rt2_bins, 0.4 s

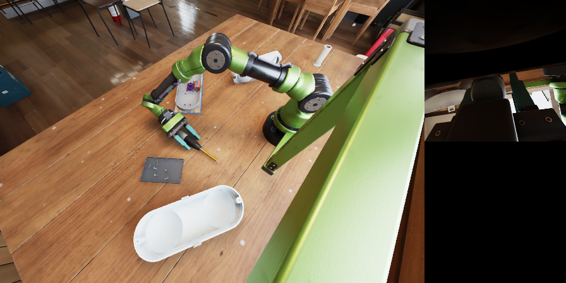R 258 297 18, -88 -3 -47, 4 -100 0, 50. Camera 21 451 527, 30 -36 -88, -77 -64 0

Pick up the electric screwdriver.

0 127 129 128 128 128 128 229
